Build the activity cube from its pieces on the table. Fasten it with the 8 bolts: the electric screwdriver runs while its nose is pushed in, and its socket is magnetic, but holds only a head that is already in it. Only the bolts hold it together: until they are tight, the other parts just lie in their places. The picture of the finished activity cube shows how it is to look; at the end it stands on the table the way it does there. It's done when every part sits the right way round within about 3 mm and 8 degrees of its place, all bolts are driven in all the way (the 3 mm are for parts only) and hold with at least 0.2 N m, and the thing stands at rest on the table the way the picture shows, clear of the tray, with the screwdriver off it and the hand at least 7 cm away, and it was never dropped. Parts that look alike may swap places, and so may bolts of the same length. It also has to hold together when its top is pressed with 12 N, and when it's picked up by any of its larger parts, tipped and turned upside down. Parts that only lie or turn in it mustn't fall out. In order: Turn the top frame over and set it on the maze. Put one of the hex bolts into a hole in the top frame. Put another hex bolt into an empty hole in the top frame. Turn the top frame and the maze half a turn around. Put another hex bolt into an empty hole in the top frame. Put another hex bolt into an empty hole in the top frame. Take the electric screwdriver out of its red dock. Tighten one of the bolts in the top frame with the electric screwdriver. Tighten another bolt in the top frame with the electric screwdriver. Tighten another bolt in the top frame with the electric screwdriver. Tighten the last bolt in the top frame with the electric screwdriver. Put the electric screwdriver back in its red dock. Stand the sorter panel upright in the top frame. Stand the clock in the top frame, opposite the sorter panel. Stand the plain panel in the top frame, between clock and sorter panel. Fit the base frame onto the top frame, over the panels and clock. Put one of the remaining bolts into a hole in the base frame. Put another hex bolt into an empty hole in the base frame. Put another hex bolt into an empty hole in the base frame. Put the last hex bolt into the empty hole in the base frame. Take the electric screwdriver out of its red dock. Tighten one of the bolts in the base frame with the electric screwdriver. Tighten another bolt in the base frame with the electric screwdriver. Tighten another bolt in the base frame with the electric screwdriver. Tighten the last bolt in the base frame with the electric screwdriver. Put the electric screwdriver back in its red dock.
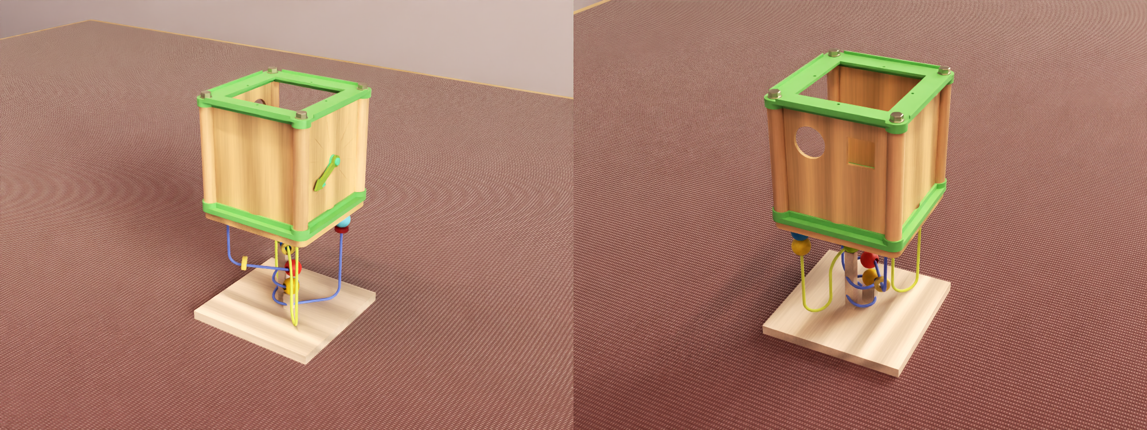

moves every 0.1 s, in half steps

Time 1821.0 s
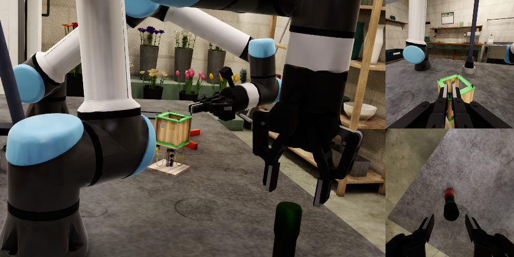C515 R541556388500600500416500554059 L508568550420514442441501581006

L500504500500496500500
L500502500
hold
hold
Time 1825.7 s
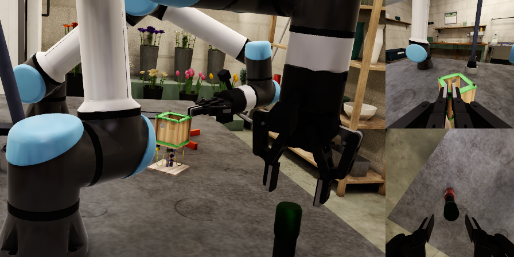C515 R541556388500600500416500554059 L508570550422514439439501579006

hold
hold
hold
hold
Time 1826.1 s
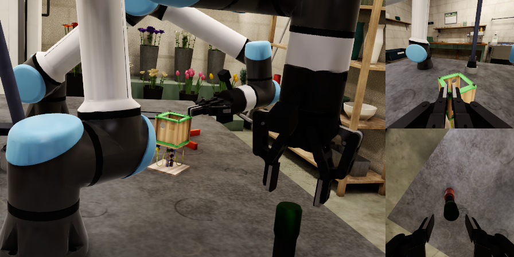C515 R541556388500600500416500554059 L508570550422514439439501579006

hold
hold
hold
hold
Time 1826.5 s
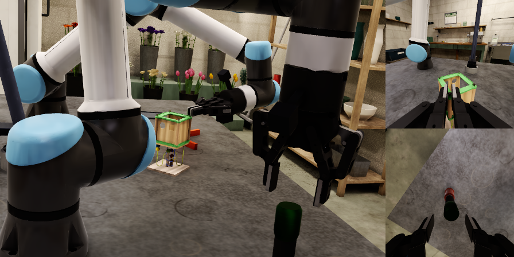C515 R541556388500600500416500554059 L508570550422514439439501579006

hold
hold
hold
hold
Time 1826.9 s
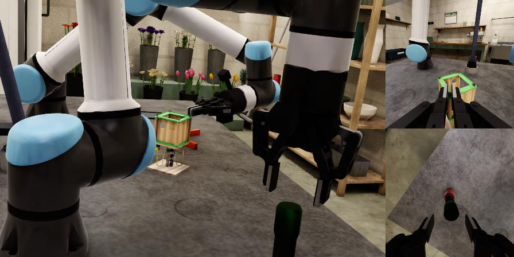C515 R541556388500600500416500554059 L508570550422514439439501579006

hold
hold
hold
hold
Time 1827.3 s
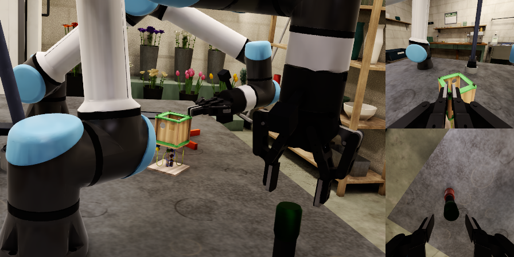C515 R541556388500600500416500554059 L508570550422514439439501579006

hold
hold
hold
hold
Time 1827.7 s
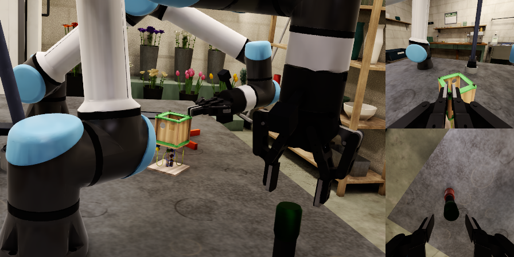C515 R541556388500600500416500554059 L508570550422514439439501579006

hold
hold
hold
hold
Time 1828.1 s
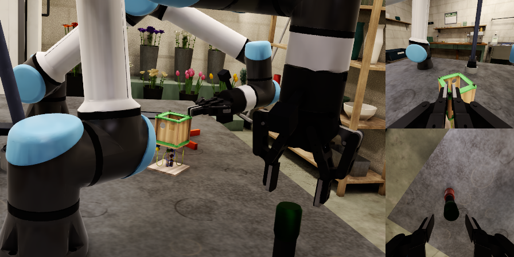C515 R541556388500600500416500554059 L508570550422514439439501579006

hold
L500502500500500500515
L500502500500500500506
hold
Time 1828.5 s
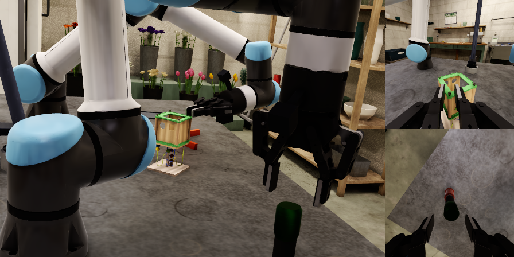C515 R541556388500600500416500554059 L508570550422514439439501579010

hold
hold
hold
hold
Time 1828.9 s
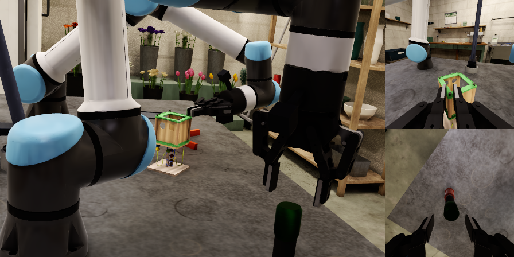C515 R541556388500600500416500554059 L508570550422514439439501579012

hold
hold
hold
hold
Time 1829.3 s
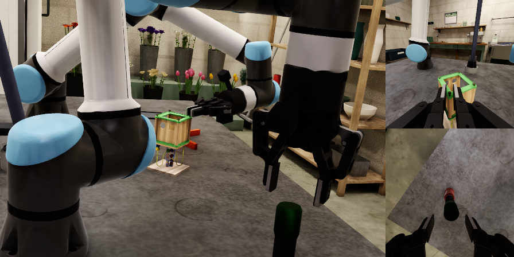C515 R541556388500600500416500554059 L508570550422514439439501579012

hold
hold
hold
hold
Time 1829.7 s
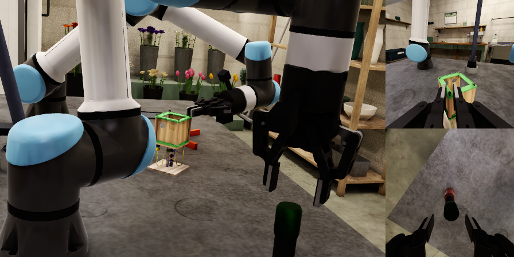C515 R541556388500600500416500554059 L508570550422514439439501579012

hold
hold
hold
hold
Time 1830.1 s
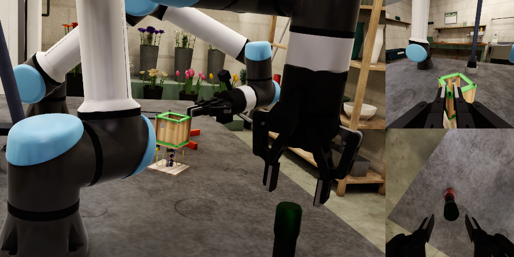C515 R541556388500600500416500554059 L508570550422514439439501579012

hold
hold
hold
hold
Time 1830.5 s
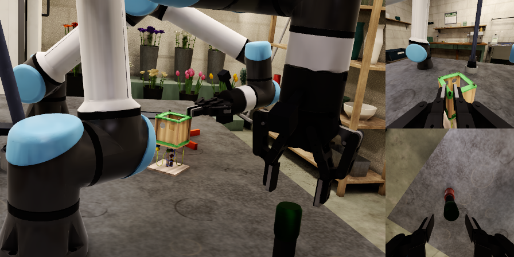C515 R541556388500600500416500554059 L508570550422514439439501579012

hold
hold
hold
hold
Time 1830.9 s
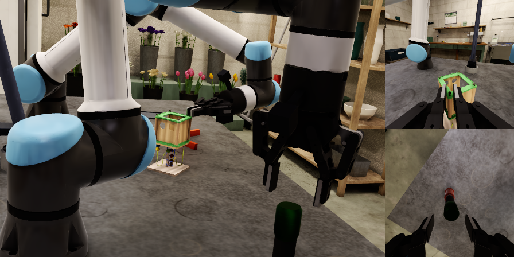C515 R541556388500600500416500554059 L508570550422514439439501579012

hold
hold
hold
hold
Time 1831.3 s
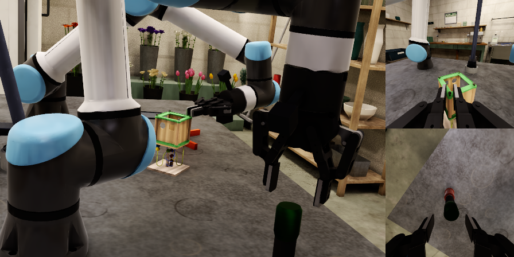C515 R541556388500600500416500554059 L508570550422514439439501579012

hold
hold
hold
hold
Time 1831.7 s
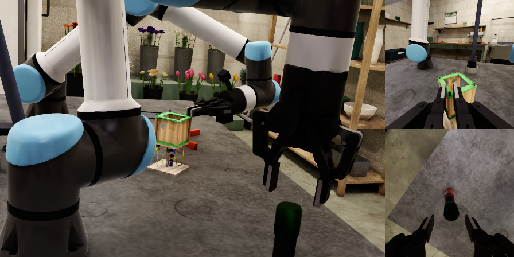C515 R541556388500600500416500554059 L508570550422514439439501579012

hold
hold
hold
hold
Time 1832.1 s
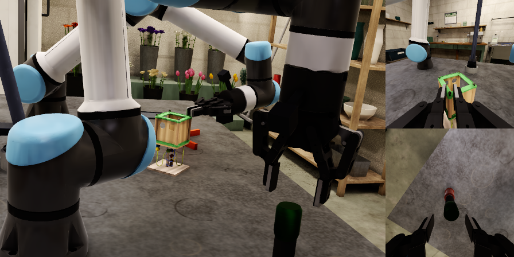C515 R541556388500600500416500554059 L508570550422514439439501579012

hold
hold
hold
hold
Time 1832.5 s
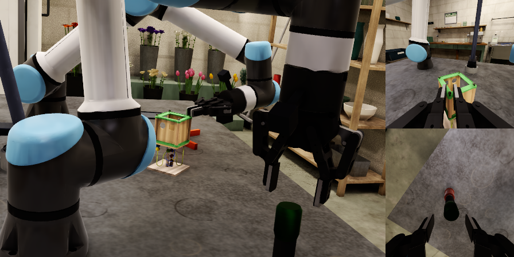C515 R541556388500600500416500554059 L508570550422514439439501579012

hold
hold
hold
hold
hold
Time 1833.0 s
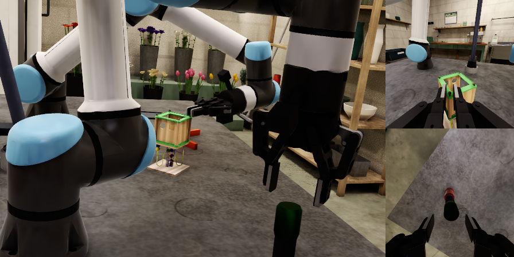C515 R541556388500600500416500554059 L508570550422514439439501579012

hold
hold
hold
hold
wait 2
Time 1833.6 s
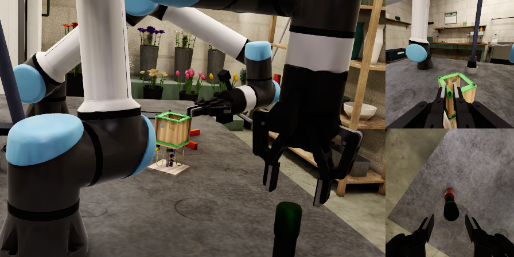C515 R541556388500600500416500554059 L508570550422514439439501579012

hold
hold
hold
hold
hold
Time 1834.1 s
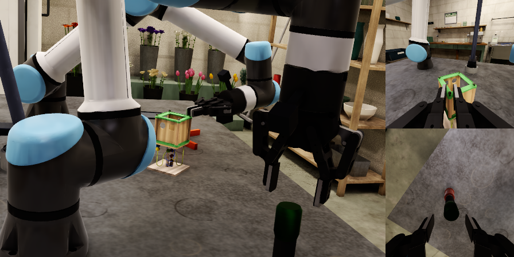C515 R541556388500600500416500554059 L508570550422514439439501579012

hold
hold
hold
hold
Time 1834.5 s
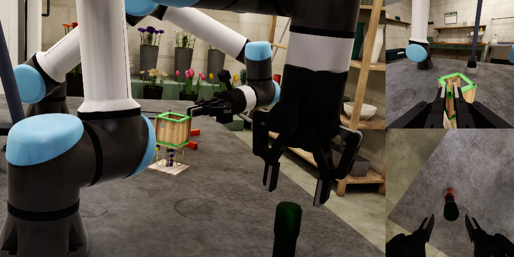C515 R541556388500600500416500554059 L508570550422514439439501579012

hold
L503498501
L504494503
L510482506500504500500
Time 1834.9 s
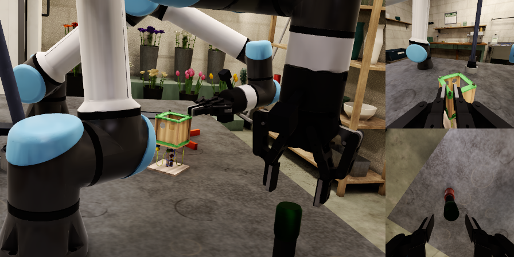C515 R541556388500600500416500554059 L509569551422514439439501579012

L516468512502506499506
L515450515504504498500
L513438516504500498522
L502442520507492496500
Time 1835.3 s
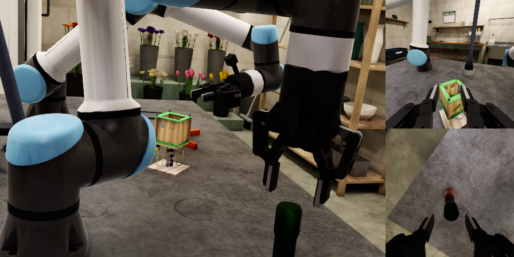C515 R541556388500600500416500554059 L512558554421517441440500580038

L487456527508482493521
L476494527508474493500
L473536526508470493513
L477574521506468494500
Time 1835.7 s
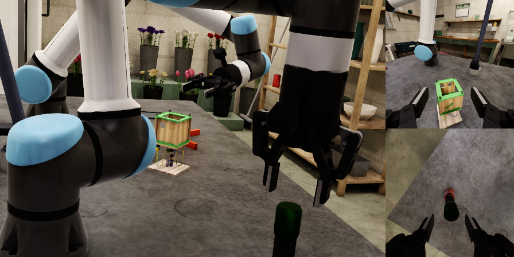C515 R541556388500600500416500555059 L507560559435524428426498567075

L483594516503466494505
L486600508503468496500
L489592501503472496503
L490578494503478496500
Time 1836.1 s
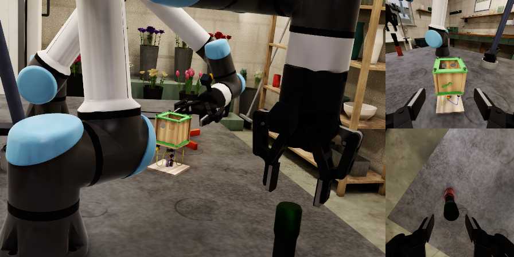C515 R541556388500600500416500554059 L504581561452525416413499549085

L491556487501486497500
L492534486501492497500
L493522488
L496508493
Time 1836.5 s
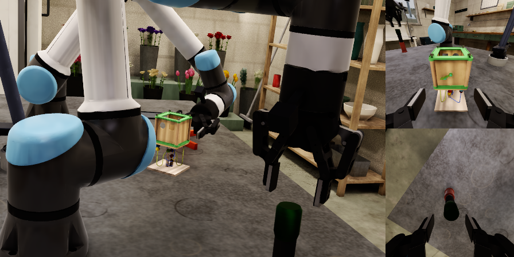C515 R541556388500600500416500554059 L502588558457525413411500545085

hold
hold
hold
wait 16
L499500498
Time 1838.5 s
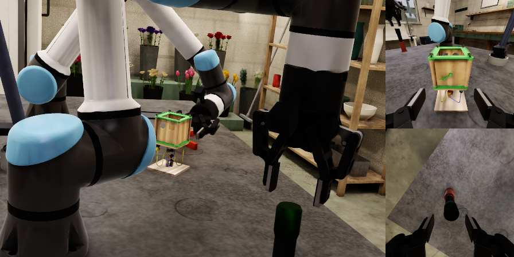C515 R541556388500600500416500554059 L502588558457526414411500545085

L498502496
L496502493
L493504488
L490504482
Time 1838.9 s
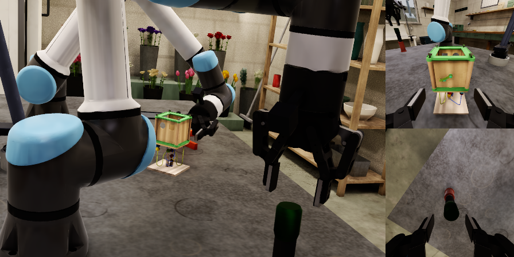C515 R541556388500600500416500554059 L501589556457526414411500545085

L487506480501498502500
L486508478
L487508475
L489506476
